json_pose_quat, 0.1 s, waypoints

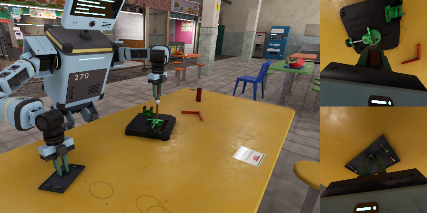R 546 -422 16, 15 1 -99, -4 100 0, 16. L 563 131 209, 0 0 -100, 0 100 0, 30. Base. Camera 1229 -688 529, -58 74 -35, 78 63 3
{"right": {"position": [0.546, -0.422, 0.016], "rotation": [0.073, -0.018, 0.997, 0.003], "gripper": 0.016}, "left": {"position": [0.563, 0.131, 0.209], "rotation": [0.000, 0.002, -1.000, -0.002], "gripper": 0.030}, "base": [0.000, 0.000, 0.000]}

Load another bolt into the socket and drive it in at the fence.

{"left": {"position": [0.563, 0.131, 0.207], "rotation": [0.000, 0.001, -1.000, 0.003], "gripper": 0.001}}
